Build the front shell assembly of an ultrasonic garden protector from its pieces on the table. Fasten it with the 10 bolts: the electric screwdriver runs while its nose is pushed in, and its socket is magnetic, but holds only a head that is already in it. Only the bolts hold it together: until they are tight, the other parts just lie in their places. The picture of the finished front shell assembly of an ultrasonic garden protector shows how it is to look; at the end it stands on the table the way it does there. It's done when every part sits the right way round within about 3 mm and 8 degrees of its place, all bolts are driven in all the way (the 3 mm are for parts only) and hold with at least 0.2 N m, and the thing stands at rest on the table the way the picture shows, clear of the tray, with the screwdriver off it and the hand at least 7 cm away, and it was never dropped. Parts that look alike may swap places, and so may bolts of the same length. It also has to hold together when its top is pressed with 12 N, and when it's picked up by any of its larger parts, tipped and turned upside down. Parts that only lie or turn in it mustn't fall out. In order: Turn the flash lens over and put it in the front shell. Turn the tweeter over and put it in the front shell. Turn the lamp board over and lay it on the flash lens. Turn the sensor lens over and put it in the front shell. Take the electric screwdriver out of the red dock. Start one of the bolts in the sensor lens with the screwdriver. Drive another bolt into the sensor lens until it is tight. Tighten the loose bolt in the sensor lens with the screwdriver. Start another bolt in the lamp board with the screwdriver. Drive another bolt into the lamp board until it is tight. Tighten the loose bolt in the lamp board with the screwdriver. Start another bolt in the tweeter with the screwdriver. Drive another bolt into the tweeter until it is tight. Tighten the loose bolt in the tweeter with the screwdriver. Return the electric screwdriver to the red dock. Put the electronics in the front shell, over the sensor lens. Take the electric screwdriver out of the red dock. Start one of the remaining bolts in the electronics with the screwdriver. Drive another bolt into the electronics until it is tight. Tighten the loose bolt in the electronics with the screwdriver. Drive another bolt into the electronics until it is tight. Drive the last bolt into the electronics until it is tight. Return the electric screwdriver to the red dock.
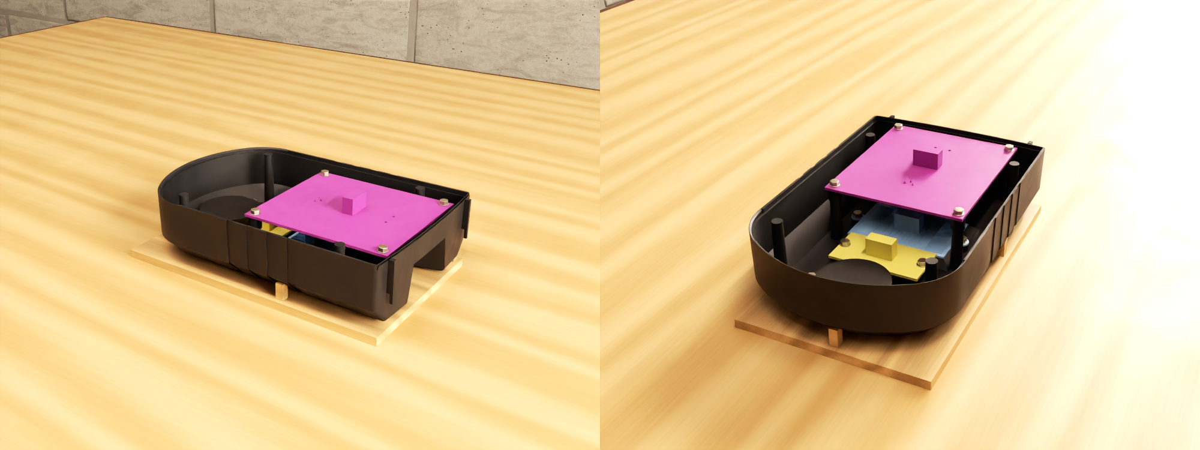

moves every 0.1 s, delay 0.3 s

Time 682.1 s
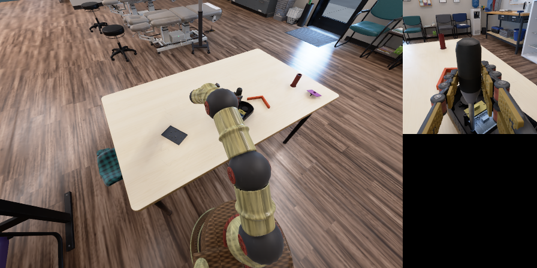C554 R557658436596519522522501402036e514586338

hold
hold
hold
hold
R501501499
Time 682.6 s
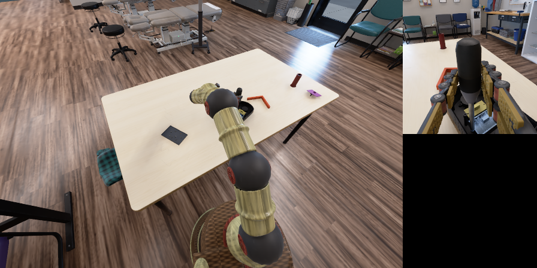C554 R557658436596519522522500402036e514586338

hold
hold
hold
hold
hold
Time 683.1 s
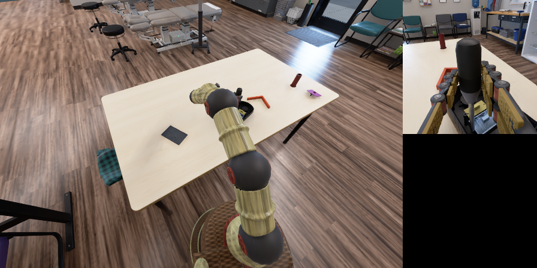C554 R557658436596519522522500402036e514586338

hold
hold
hold
hold
hold
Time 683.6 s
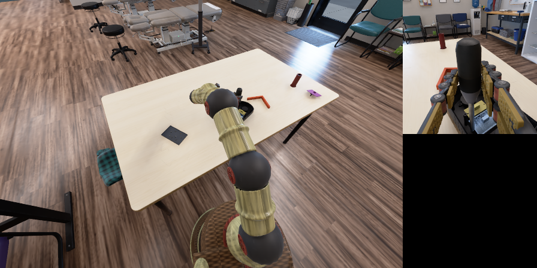C554 R557659436596519522522500402036e514586338

hold
hold
hold
hold
hold
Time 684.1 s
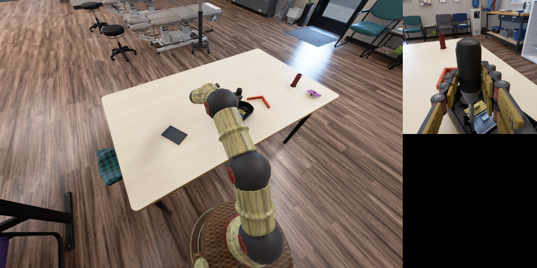C554 R557659436596519522522500402036e514586338

hold
R501502499
R501504499
R501504499
R501504499
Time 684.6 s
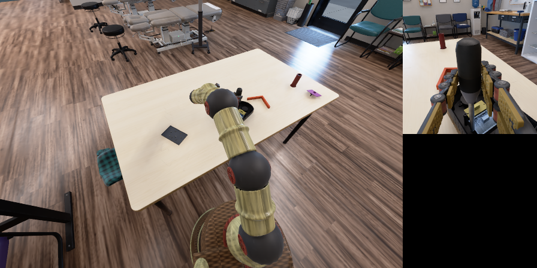C554 R557659436596519522522500402036e514586338

R502504499
R502505499
hold
R501505499
R501506499
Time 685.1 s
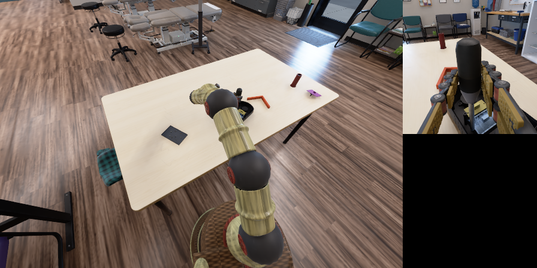C554 R557659436596519522522500402036e514587338

hold
hold
hold
hold
hold
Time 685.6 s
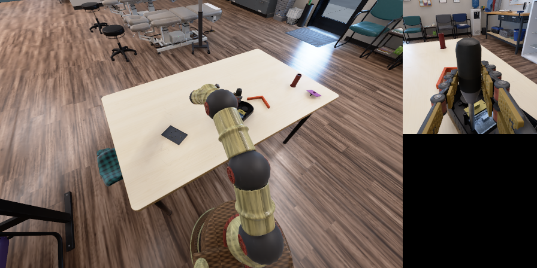C554 R557659437596518522522500402036e514587339

hold
hold
hold
hold
R502505499
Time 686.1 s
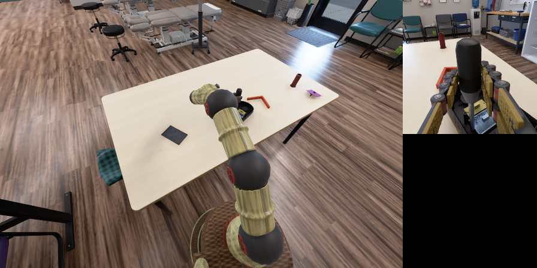C554 R557660437596519522522500402036e514587339

hold
hold
hold
hold
hold
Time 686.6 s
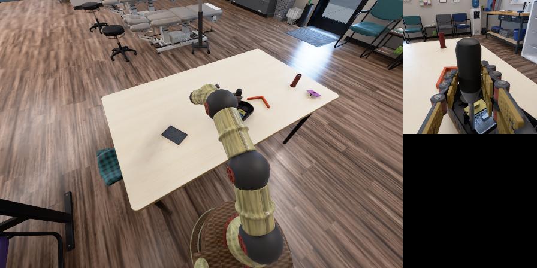C554 R557660437596519522522500402036e514587339

hold
hold
hold
R501505499
R501506499
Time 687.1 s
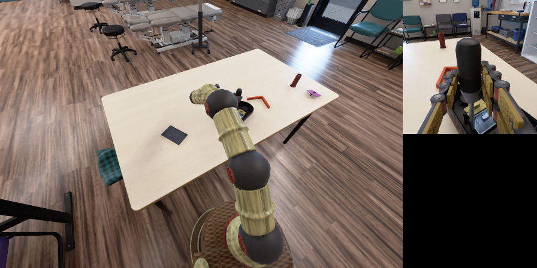C554 R557660437596519522522500402036e514587339

hold
R502505499
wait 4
R501506499
hold
R501505499
hold
hold
hold
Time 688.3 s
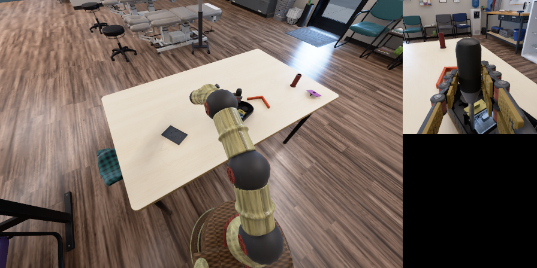C554 R557660437596519522522500402036e514588339

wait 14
R502502499
R502498499
R504496499500500503500
R508497500500500506500
R514499501499500510500
R519500503497500514500
R522502503497500516500
R524503504496500517500
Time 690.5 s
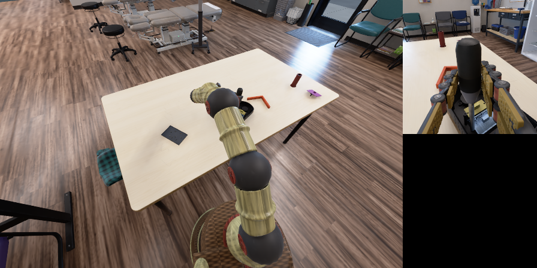C554 R557659436595521521522500402036e515585337

R525505504497500517500
R525506504496500517500
R522506503497500515500
R519506503498499512500
R514504502499499508500
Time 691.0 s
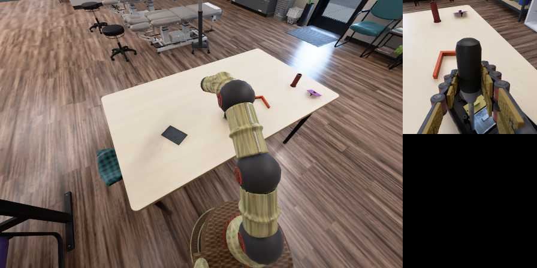C554 R568660438584551518521500402036e525575334

R510502501499500505500
R508497500
R508489500500500500500
R510479501
R512470502
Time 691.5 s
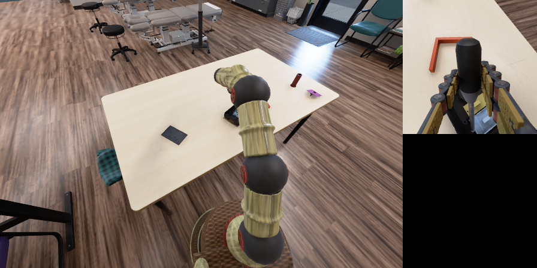C554 R575664440571568516522501402036e533572333

R512471501
R510476501
R503484498500501498500
R497488494500503495500
R488488487500506490500
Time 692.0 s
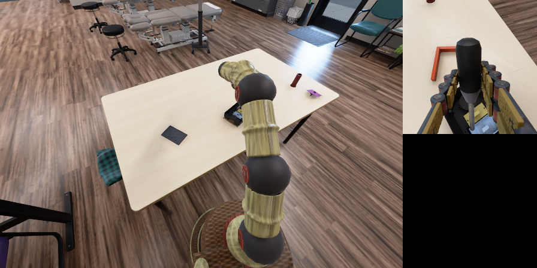C554 R580655441571569516522500402036e536569331

R481484481501508485500
R475484475502510480500
R471487471502511476500
R471492471502511475500
R473497474502510477500
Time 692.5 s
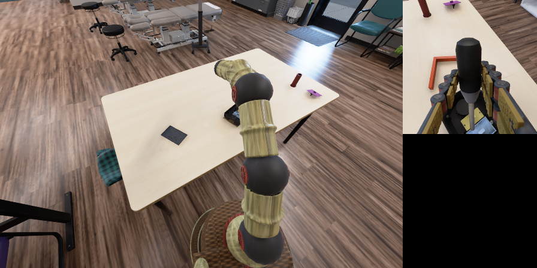C554 R578648437580559511515499401036e532569331

R481500479502508482500
R488502485502505488500
R495500491501503493500
hold
hold
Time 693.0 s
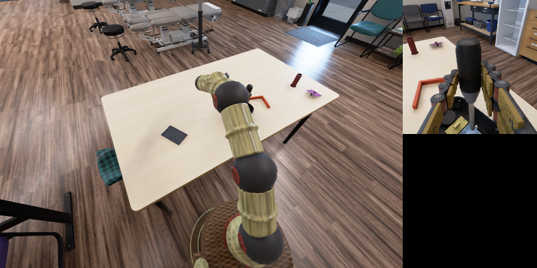C554 R565645424597525499498500400036e520578335

hold
hold
hold
hold
hold
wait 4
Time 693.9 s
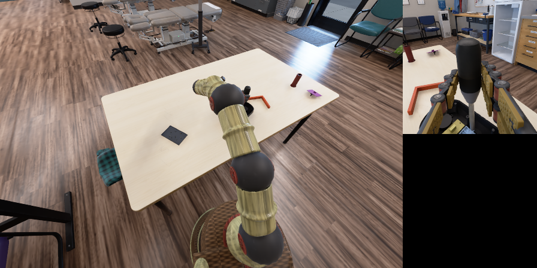C554 R563646422598520496496501400036e518581336

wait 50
R504498499
R507499498
R512501498
R515503499
R516505499
R513508498
R508511498
R503514498
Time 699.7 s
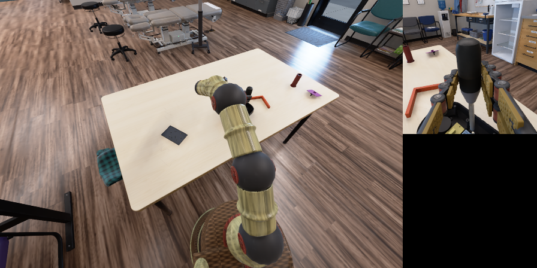C554 R567647422598520496496501400036e520581336

R501514499
R501513499
R501508499
R501503498
R501500498
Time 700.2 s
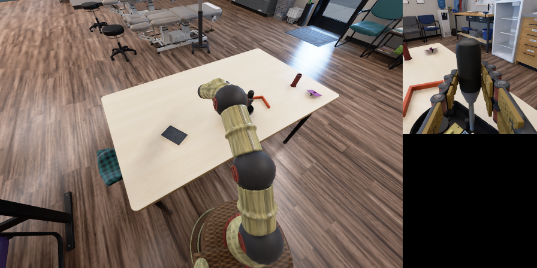C554 R570654422598520496496501400036e521583338

hold
hold
hold
hold
hold
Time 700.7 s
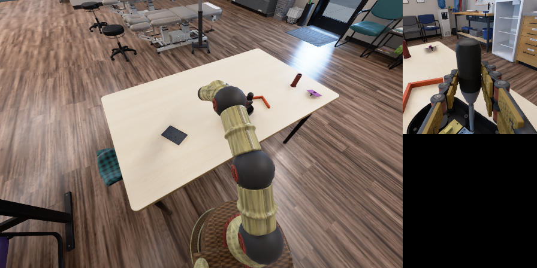C554 R570657422598520496496501400036e521585339

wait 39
R500499499
hold
R500500499
hold
R501500499
hold
R501500499
hold
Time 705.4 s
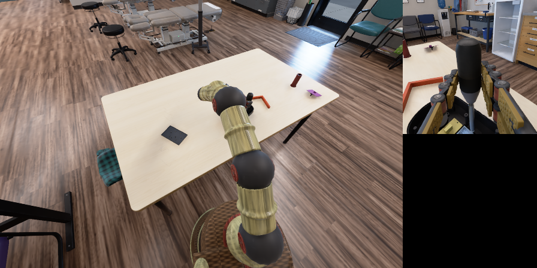C554 R570657422598520496496501400036e521585339

R501500499
R501500499
R501498499
hold
hold
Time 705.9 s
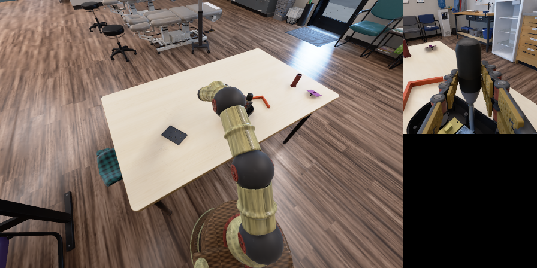C554 R570658422598520496496501400036e520586339

hold
hold
hold
hold
hold
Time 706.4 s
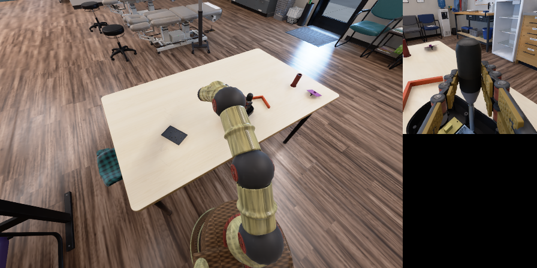C554 R570658422598520496496501400036e520586339

hold
R501499499
R501501499
R501504499
R501506499
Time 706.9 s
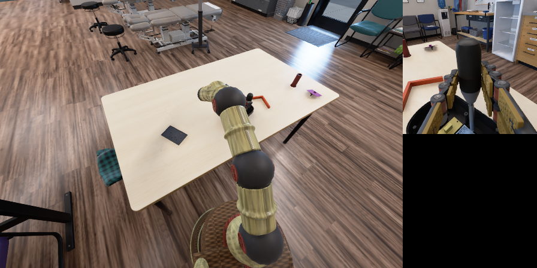C554 R570658422598520496496501400036e520586339

R501507499
R501506499499500501500
hold
hold
R501505498
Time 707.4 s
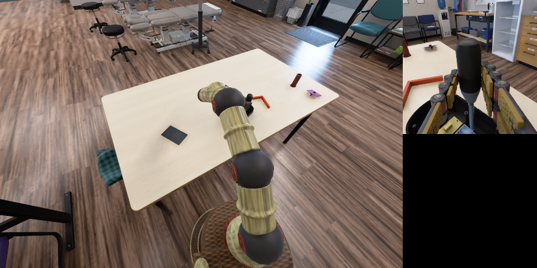C554 R570659422598519496496501400036e520587340

R501506498
hold
hold
hold
hold
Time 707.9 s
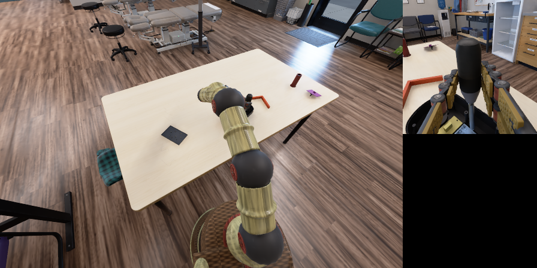C554 R570659423598519496496501400036e520588341

hold
hold
hold
hold
hold
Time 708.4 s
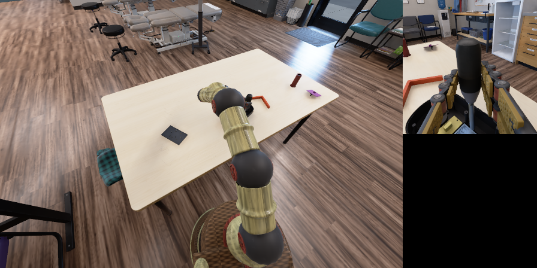C554 R570659423598519496496501400036e520588341

hold
R502505498
hold
R501505498
R501506498
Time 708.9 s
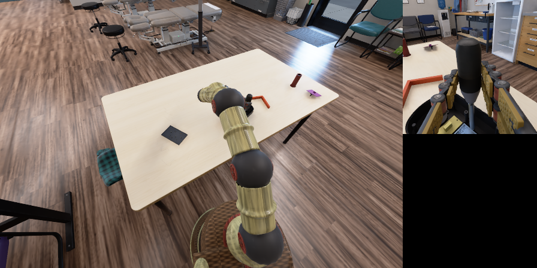C554 R570660423598519496496501400036e520588341

hold
hold
hold
hold
hold
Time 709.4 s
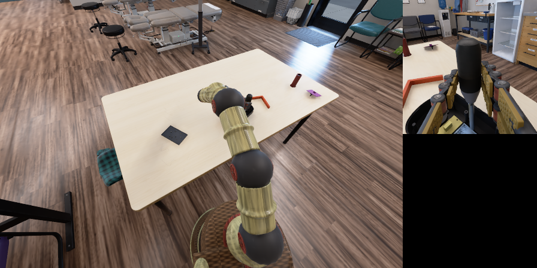C554 R570660423598519497497501400036e520588341

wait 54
R501505498
R501501498
R502497498500500502500
R505496498500500504500
R509498498501500507500
R515500498501500512500
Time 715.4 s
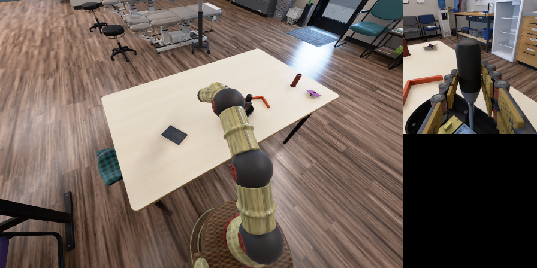C554 R570659423598519496496501400036e520588341

R520501498501500515500
R524501497501500518500
R525503497501500518500
R525504498500500518500
R523506498500500517500
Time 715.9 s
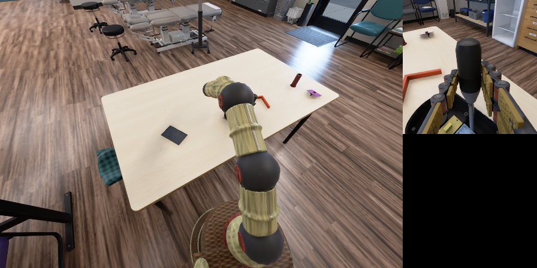C554 R575659422594534496496501400036e525580337

R520506498500500514500
R517505498501500511500
R513503498500499507500
R509501498500499504500
R506494498500500502500
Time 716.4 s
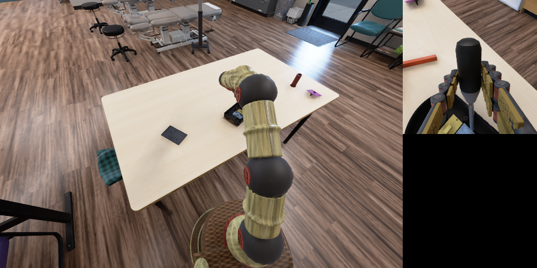C554 R586663422576564497495500400036e536569331

R507486498
R511476499
R514471498
R513472499
R508479499
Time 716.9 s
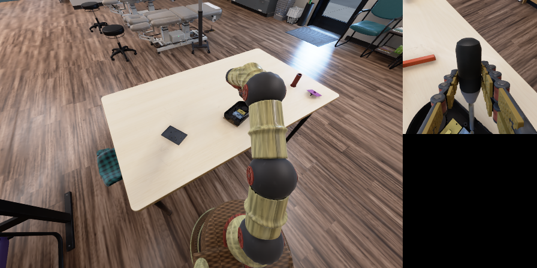C554 R591661421572569497496500400036e540567329

R500487497500501500500
R491493494501503501500
R478494490502505502500
R467493486503507503500
R457492482504510505500
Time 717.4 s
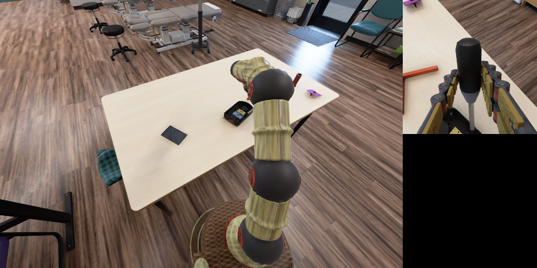C554 R595652420572569497495500400036e542563326

R452493479504512506500
R449494479504513506500
R449494479504513506500
R449495479503513506500
R450495478503514506500
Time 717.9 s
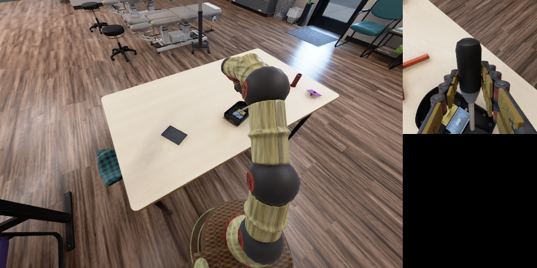C554 R576650413566575491479506402036e537559322

R450496478503514506500
R450496479503514505500
R449497479502514505500
R449498479501514505500
R450500478501514505500
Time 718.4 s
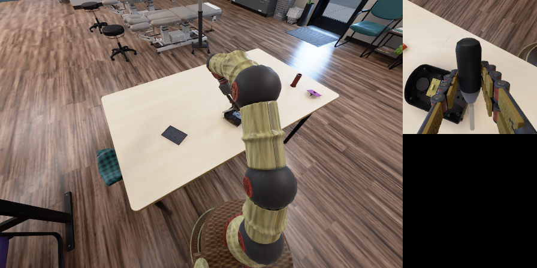C554 R550648403555581482457510410036e529556318

R450502478501515504500
R450503478501515504500
R449505478500515504500
R449506478500515503500
R449507478500515503500
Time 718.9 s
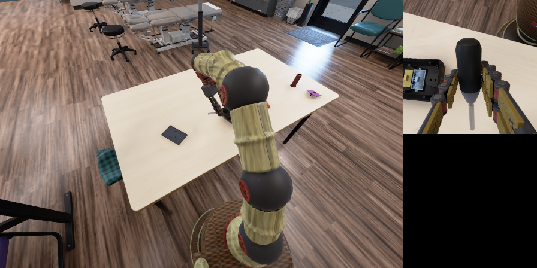C554 R524649392544585473436509424036e522555316

R450507479500515503500
R450507478499515503500
R450508478498515503500
R449510479498515502500
R449512479498515502500
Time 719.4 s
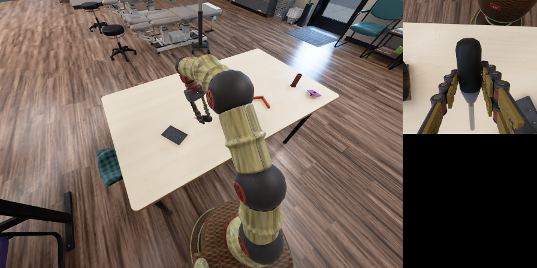C554 R498653382532587464418506442036e515557316

R449512479498514502500
R452512479498514501500
R454512480498514501500
R458512483497513501500
R463511485497511501500
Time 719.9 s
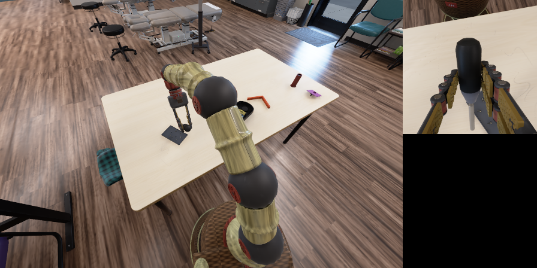C554 R472660371520587455407503464036e506562317

R472509488498508501500
R480509491499506501500
R490506495
R496504497499502501500
hold
